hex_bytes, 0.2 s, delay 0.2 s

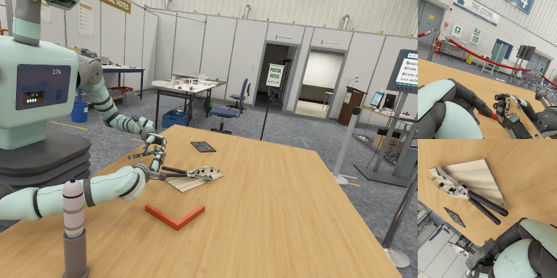R -121 316 746, 22 -52 83, -2 84 54, 0, tips 14 32 104, 14 47 104, 6 38 52. L -158 327 797, -7 32 -94, -98 15 12, 24, tips 12 -14 104, 13 -64 106, 5 -37 62. Base. Camera 449, 4 30 95, 99 -14 0

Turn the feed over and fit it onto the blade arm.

800800800800800800FFF800800800800800800800800800800800800800800800B47800800800800800800800800800800800800
